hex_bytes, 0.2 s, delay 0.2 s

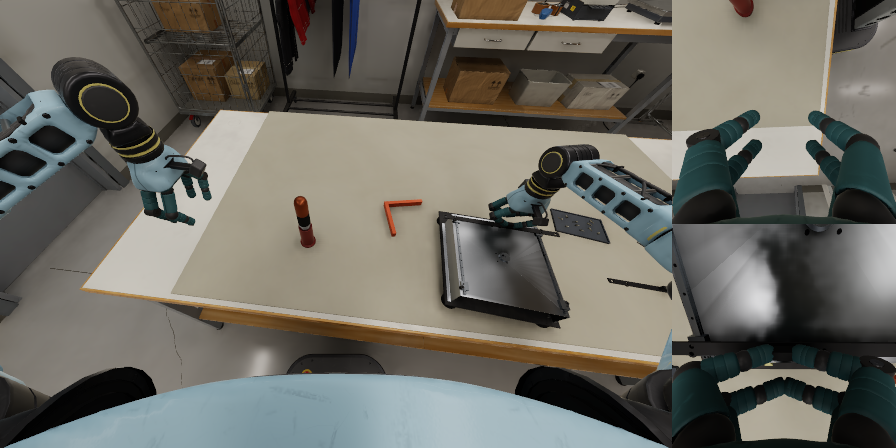R 486 530 371, 2 100 -1, -98 2 21, 12, tips 19 -15 108, 19 13 107, -19 5 107, -19 -5 107. L -303 360 296, -1 100 0, -18 0 -98, 50, tips 19 33 131, 19 -33 131, -19 -33 131, -19 33 131. Base. Head 0 55. Camera 611, 0 82 57, 100 0 0

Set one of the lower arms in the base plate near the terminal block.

806802800800800800FFF8008008008008008008008008008008008008008008008008008008CF800800800800800800800800800800800800800800800800800
